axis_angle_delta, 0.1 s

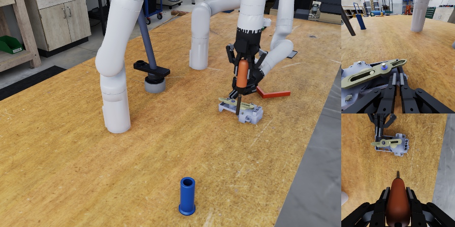R 461 -121 260, 0 0 -100, 100 0 0, 35. L 376 66 51, -32 -83 -46, -93 36 1, 6. Camera 752 -1003 692, -46 69 -56, 84 55 -1

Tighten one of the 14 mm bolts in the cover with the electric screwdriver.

right position: -0.6 4.5 -0.6; rotation: 0.79 0.48 0.40 0.2; gripper: 2.5
left position: 0.0 0.1 -0.6; rotation: 0.90 -0.29 0.33 0.7; gripper: 0.7
